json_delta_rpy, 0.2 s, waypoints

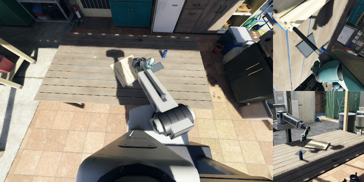R 562 5 139, -18 -93 -33, 93 -5 -38, 0, tips 35 65 102, 18 32 74, 5 29 74, -8 26 68, -20 28 68. Base. Camera 10 173 884, 36 1 -93, 3 -100 0

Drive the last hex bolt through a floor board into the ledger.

{"arm": {"position": {"x": 0.0, "y": 0.1, "z": 0.4}, "rotation": {"roll": 0.2, "pitch": 0.0, "yaw": 0.0}, "thumb": {"thumb_x": -1.9, "thumb_y": 2.2, "thumb_z": -0.1}, "index": {"index_x": 1.3, "index_y": 0.0, "index_z": -0.5}, "middle": {"middle_x": 0.0, "middle_y": 0.0, "middle_z": -0.1}, "ring": {"ring_x": -0.1, "ring_y": 1.1, "ring_z": -13.0}, "little": {"little_x": 1.0, "little_y": 1.0, "little_z": -19.0}}, "base": {"forward": 0.1, "left": 0.1, "turn_left": 0.0}}
